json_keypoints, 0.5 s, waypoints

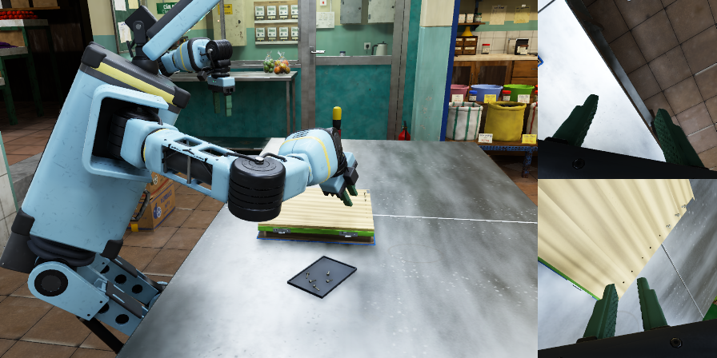R 592 -270 120, 52 25 -82, 68 46 57, 24. L 399 302 267, 0 0 -100, -28 96 0, 66. Base. Camera 37 -1216 563, 31 89 -34, 94 -34 -3
{"right": {"points": [529.9, -299.6, 218.2, 577.1, -279.9, 107.4, 607.1, -259.8, 132.5]}, "left": {"points": [399.0, 301.3, 386.9, 386.8, 343.3, 267.1, 410.8, 260.3, 266.7]}, "base": [0.0, 0.0, 0.000]}

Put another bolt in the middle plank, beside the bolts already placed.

{"right": {"points": [462.5, -397.6, 198.9, 502.8, -341.1, 98.6, 540.7, -347.0, 120.2]}, "left": {"points": [398.9, 301.3, 387.2, 386.8, 343.4, 267.4, 410.8, 260.4, 267.0]}}
